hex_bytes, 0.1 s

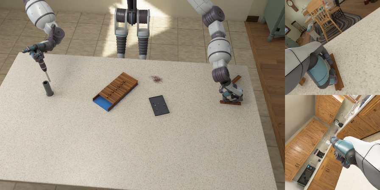R -557 1023 1069, 33 0 -95, -95 0 -33, 0, tips 71 123 96, 33 57 70, 7 45 70. L 587 1372 1069, -1 100 0, -100 -1 8, 6, tips 24 -38 133, 27 -74 135, 9 -54 92. Base. Camera 1376, 1 77 63, 100 -1 0

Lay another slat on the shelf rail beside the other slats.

800800800800800800FFF8008008008008008008008008008018017F4800800800F6380082E8018037DB802800800800800800800
